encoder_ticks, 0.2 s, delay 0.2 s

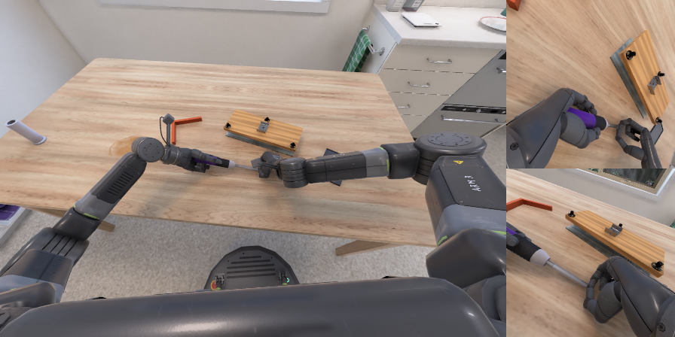R joints 76 38 -107 116 17 -58 117, 450 -53 -3, 5 37 -93, 100 -8 2, 0, tips 17 38 106, 19 50 108, 6 44 65, -10 42 59, -21 41 53. L joints 33 41 -36 100 79 -65 91, 465 99 50, -16 -95 -27, -55 -14 82, 23, tips 15 -26 124, 24 -63 125, 6 -64 125, -11 -43 56, -22 -42 51. Torso joints 246. Base. Head -3 53. Camera 106 -4 560, 53 -4 -84, -6 -100 1
2918,2485,827,3368,2244,1382,3375,0,17,38,106,19,50,108,6,44,65,-10,42,59,-21,41,53,2425,2516,1637,3188,2944,1312,3082,23,15,-26,124,24,-63,125,6,-64,125,-11,-43,56,-22,-42,51,246,0,0,2048,2010,2649

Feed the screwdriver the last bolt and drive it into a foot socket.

2917,2483,828,3367,2244,1381,3375,0,18,40,105,20,47,106,6,44,65,-10,42,59,-21,40,54,2452,2505,1626,3170,2957,1255,3152,8,17,-51,116,21,-51,120,6,-56,122,-10,-43,56,-21,-41,51,246,0,0,2048,2009,2649
